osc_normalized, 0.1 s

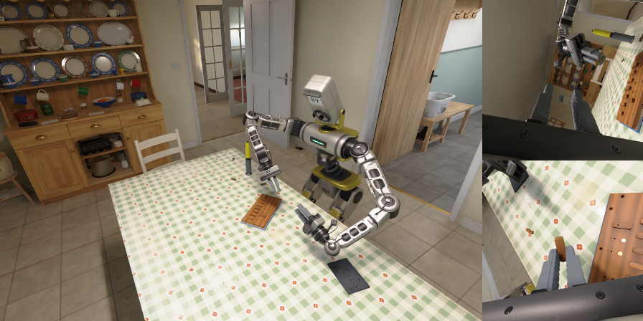R 404 15 150, 0 65 -76, 77 -49 -41, 11. L 444 218 178, 0 -94 35, 0 -35 -94, 28. Base. Camera 1138 885 936, -46 -76 -47, -84 54 -5

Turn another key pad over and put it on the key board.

[-0.017, -0.093, -0.060, -0.121, -0.118, 0.185, 1.00, 0.000, 0.000, 0.000, 0.000, 0.000, 0.000, 0.49, 0.000, 0.000, 0.000]
